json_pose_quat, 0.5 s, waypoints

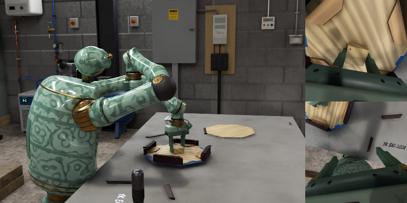R 326 -122 1051, -1 0 -100, 0 -100 0, 110. L 562 2 801, -1 0 -100, -99 -13 1, 50. Base. Camera -20 -1606 1373, 27 94 -19, 96 -28 -2
{"right": {"position": [0.326, -0.122, 1.051], "rotation": [0.000, -1.000, -0.002, 0.003], "gripper": 0.110}, "left": {"position": [0.562, 0.002, 0.801], "rotation": [0.002, 0.752, -0.659, -0.001], "gripper": 0.050}, "base": [0.000, 0.000, 0.000]}

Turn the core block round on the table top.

{"left": {"position": [0.562, 0.003, 0.800], "rotation": [0.003, 0.904, -0.428, -0.003], "gripper": 0.040}}
